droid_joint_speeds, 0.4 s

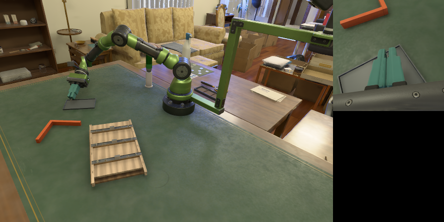R joints 47 61 -23 73 46 103 13, 408 -350 813, 68 51 -52, 60 -80 0, 5. Camera 721 629 1331, -60 -60 -53, -73 69 5

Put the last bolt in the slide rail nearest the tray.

[-0.83, -0.60, -0.39, 0.54, -0.29, -0.52, 0.47, 1.00]
